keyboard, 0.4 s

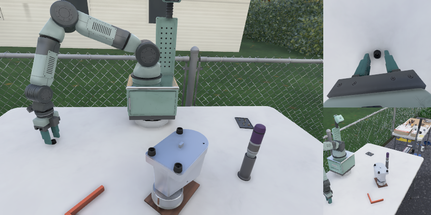R -481 523 680, 0 100 0, 20 0 98, 42. Camera 551, 2 45 89, 100 -4 0

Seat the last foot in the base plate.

> f11 w1
